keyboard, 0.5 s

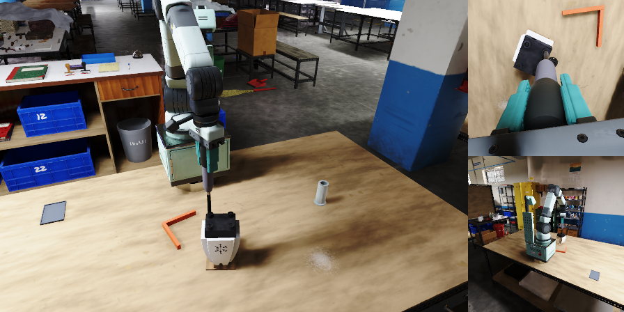R -67 453 713, 0 100 0, -61 0 80, 37. Camera 797, 1 52 86, 100 -1 0

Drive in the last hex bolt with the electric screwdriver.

> f2 x37
